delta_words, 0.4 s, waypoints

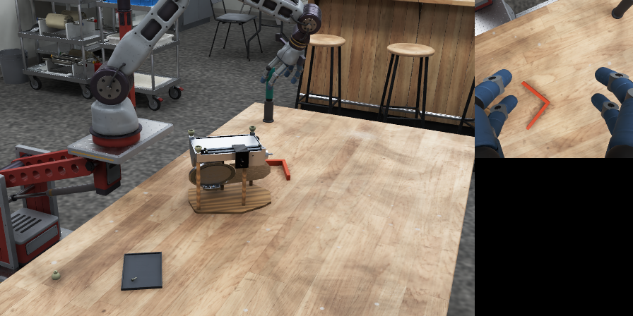R 154 534 1900, -31 89 34, 73 0 68, 99, tips 19 -58 147, 18 57 146, -18 58 147, -18 -58 147. Base. Camera 825, 1 40 92, 100 -2 0

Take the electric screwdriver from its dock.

R right 29 down 4 away 160 tipnear 7 ccw 18 tipright 9 open 1t500500500i500500500m500500500r500500500 B500500500
